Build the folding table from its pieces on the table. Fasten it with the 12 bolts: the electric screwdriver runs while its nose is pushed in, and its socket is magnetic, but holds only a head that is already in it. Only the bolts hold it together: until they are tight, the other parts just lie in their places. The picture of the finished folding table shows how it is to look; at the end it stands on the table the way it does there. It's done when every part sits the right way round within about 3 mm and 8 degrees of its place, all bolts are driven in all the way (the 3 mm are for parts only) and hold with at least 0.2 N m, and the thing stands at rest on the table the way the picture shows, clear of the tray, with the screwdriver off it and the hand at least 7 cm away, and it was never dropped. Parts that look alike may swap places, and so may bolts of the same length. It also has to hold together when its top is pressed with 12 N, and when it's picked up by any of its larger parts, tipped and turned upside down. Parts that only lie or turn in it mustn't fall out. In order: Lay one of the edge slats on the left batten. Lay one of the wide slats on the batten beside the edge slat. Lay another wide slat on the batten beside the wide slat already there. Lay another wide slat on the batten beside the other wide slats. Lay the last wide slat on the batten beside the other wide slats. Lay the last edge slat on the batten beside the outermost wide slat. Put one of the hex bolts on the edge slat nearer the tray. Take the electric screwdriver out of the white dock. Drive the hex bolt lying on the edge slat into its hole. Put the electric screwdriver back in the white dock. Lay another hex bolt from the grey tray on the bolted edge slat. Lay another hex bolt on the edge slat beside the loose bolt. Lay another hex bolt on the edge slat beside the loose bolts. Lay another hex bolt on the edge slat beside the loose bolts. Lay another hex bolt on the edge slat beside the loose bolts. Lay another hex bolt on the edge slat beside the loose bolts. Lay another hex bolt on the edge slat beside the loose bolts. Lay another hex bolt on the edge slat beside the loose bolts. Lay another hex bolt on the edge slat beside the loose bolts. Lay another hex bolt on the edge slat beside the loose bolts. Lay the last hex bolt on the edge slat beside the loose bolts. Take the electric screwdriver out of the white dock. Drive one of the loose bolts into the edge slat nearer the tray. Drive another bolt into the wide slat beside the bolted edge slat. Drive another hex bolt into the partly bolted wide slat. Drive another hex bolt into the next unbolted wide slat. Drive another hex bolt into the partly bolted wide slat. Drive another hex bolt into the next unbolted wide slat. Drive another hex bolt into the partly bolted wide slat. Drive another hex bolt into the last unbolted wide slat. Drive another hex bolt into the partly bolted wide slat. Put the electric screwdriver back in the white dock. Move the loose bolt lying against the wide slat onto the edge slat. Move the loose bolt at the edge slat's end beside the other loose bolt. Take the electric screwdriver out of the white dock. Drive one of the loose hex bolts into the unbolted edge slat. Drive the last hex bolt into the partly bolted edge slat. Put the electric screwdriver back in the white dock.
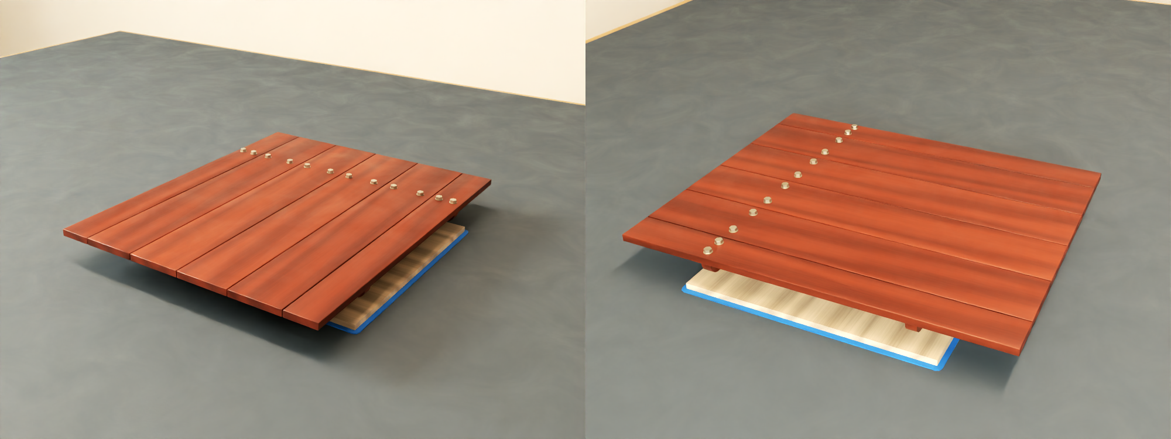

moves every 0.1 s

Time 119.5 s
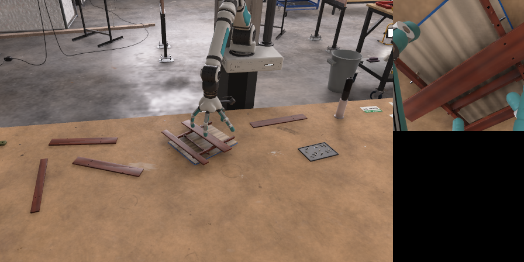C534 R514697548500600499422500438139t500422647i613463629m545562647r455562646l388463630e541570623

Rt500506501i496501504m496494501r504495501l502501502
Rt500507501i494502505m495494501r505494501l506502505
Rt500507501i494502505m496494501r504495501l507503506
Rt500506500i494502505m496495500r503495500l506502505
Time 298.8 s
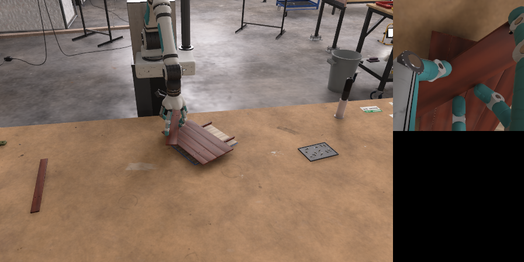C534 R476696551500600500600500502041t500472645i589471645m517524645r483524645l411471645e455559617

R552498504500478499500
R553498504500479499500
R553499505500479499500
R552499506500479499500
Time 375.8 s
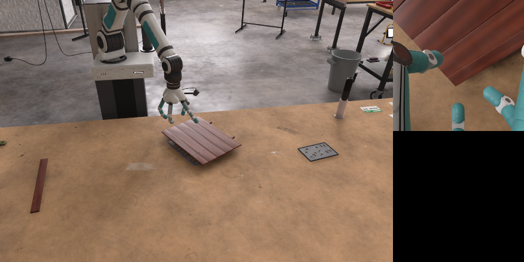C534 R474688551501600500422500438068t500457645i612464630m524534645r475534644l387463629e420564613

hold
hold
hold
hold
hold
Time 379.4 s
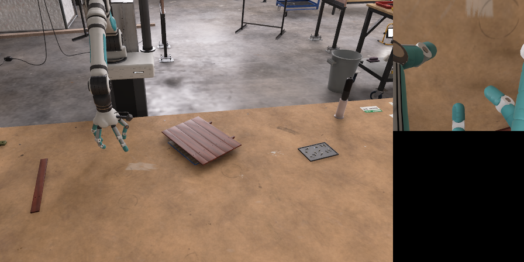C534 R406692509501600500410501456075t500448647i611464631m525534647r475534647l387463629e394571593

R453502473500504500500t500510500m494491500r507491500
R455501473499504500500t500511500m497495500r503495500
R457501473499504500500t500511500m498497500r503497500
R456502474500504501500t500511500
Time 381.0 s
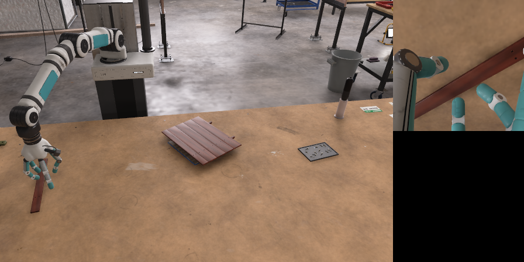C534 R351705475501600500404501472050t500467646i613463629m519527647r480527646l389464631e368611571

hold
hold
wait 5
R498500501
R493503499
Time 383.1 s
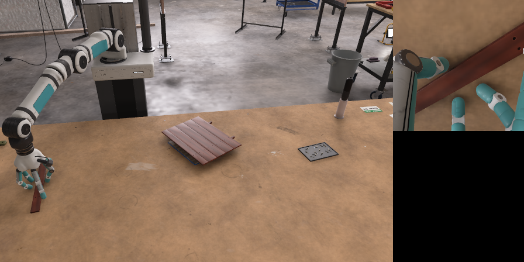C534 R342715472501600500404500471047t500469646i613463629m518526647r481526646l390464631e364628569

Rt500509500m495492500r505493500
Rt500510500m494491500r506491500l497499497
Rt500511500m493491500r507491500
Rt500510500m494491500r507491500
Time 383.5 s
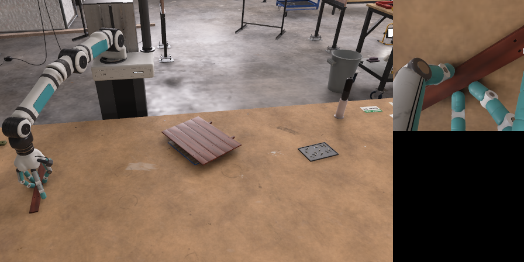C534 R342714472501600500404500471026t500479648i613463629m512518648r488517647l391464632e364628569

Rt500502498i499500500m499498498r500500499
Rt500504496i497501503m499497496r500499497l499500499
Rt500507496i495501504m495493496r504494497l502501502
Rt500509498i495502504m495492497l504502503
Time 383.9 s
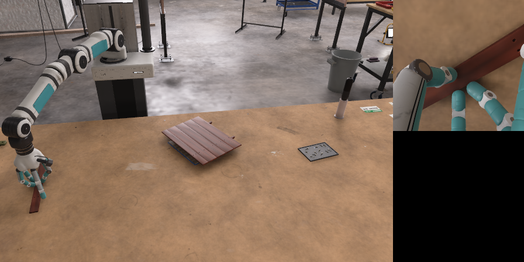C534 R342714472501600500404500471020t500483645i608465634m510516646r489516646l393465634e364628569

Rt500508498i494502504m495491497r505493498l504502504
Rt500508497i494502505l505502504
Ri494502504l506502504
Ri494502504m496492496l506502504
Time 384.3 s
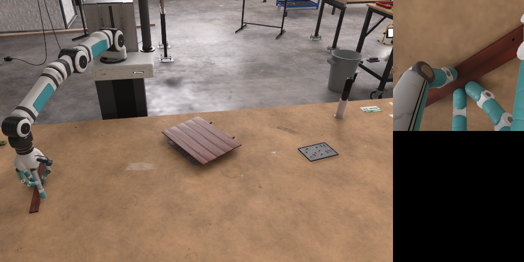C534 R342714472501600500404500471018t500484646i600467639m509515647r491515647l399468639e364628569

Ri495502504l505501503
Ri494502504l505501503
Ri496501502l505501503
Ri500500499
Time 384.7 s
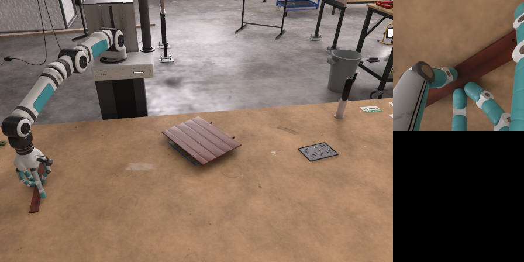C534 R342714472501600500404500471018t500484646i594469643m508515647r492515646l405469643e364628569

Ri499500500l503501501
R500501502i496501502
R501498502i495502503l502501501
R501494501l503501502
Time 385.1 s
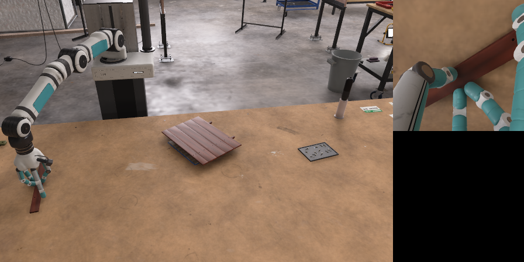C534 R342714472501600500404501471017t500484647i592470644m508515647r492515646l408470644e364628569

R501489501i497501501
R500483502l502501501
R501476502
R501471501
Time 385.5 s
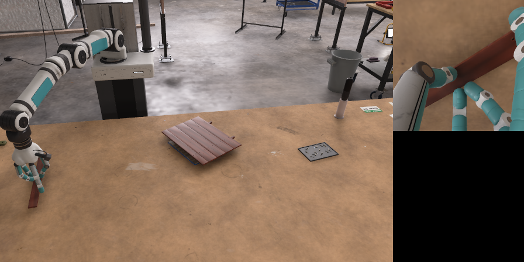C534 R342706472501600500404500471017t500483647i589471645m508515647r492514646l411471645e364623570

R501474501
R500482501
R499491501
Rl501500500
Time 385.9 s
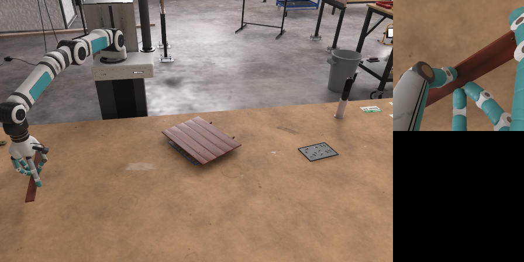C534 R342700472501600500404500471017t500483647i589471645m508515647r492514646l411471645e364619570

R500499502
hold
hold
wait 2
R501498502
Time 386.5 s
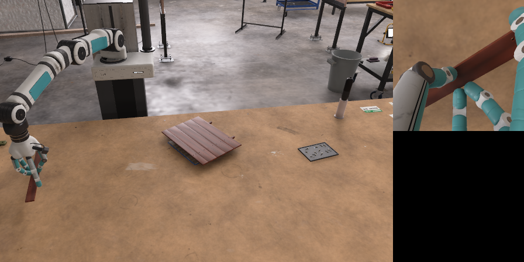C534 R342700472501600500404500471017t500483647i589471645m508515647r492514646l412471645e364619570

R503492503
R509487505
R524489509499499500500
R539496515500498500500
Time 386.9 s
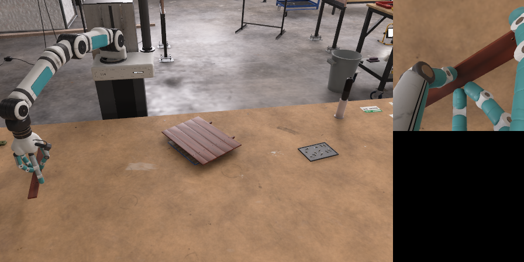C534 R347697474501600499404500471017t500483647i589471645m508515647r492514646l412471645e367610572

R548499518500497500500
R549500519500497500500
R549499519500497500500
R549498519500497500500
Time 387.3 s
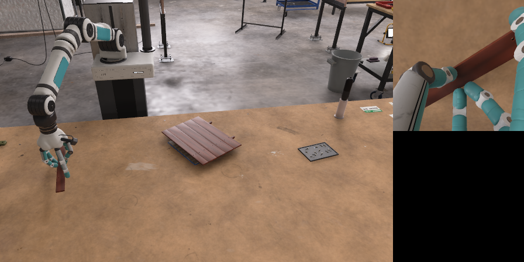C534 R367697481500600499406500467017t500483647i589471645m508515647r492514646l412471645e376595576

R549498520500497500500
R549498521500497500500
R549498521501497499500
R549498521501497499500
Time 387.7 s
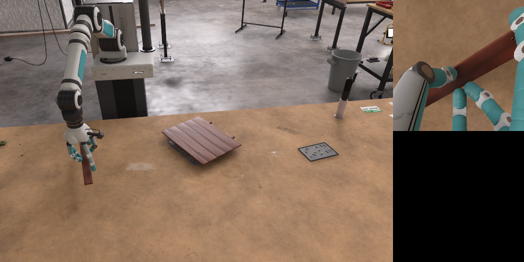C534 R388697490500600499407500463017t500483647i589471645m508514647r492514646l412471645e386586580

R549498520500497500500
R549498520500497500500
R548499520
R547499520500498499500
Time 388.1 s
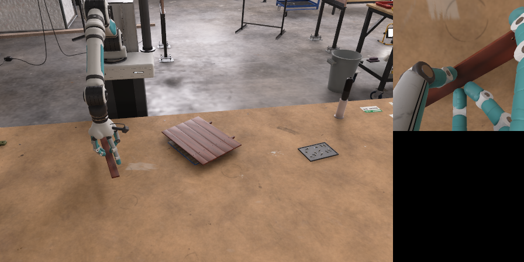C534 R410696498500600499409500459017t500483647i589471645m508514647r492514646l412471645e396581585

R547499520500497499500
R547498519500497499500
R548499518501497500500
R548500517500497500500
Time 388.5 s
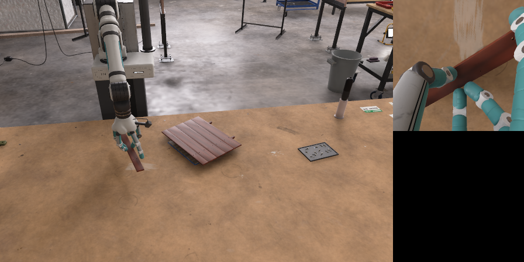C534 R430696506500600500411500455017t500483647i589471645m508514647r492514646l412471645e405578589

R548500519500497500500
R547498520500497499500
R546498520500497499500
R546498520500497499500
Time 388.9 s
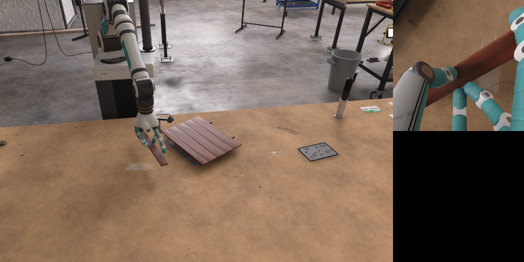C534 R451696514500600499413500451017t500483647i589471645m508514646r492514646l412471645e414578592

R548499519500497500500
R549500518500497500500
R549500518501497499500
R548499519500497499500
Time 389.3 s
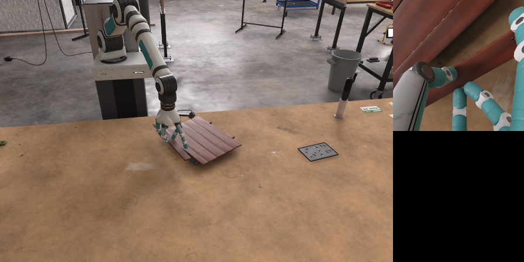C534 R472697522500600500415500447017t500483647i589471645m508514646r492514646l412471645e424581595

R548499520500497499500
R548499521
R549499521500498500500
R549498522500497500500
